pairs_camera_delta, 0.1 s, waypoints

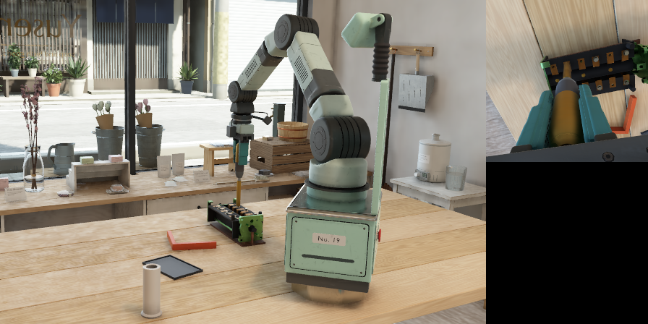R -9 -6 2041, -3 98 20, 42 19 -89, 30. Camera 623, 3 -98 -20

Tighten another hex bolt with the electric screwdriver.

position x=+1 y=+4 z=+1 rotation rx=-0.2 ry=+0.1 rz=-0.2 grip=-10
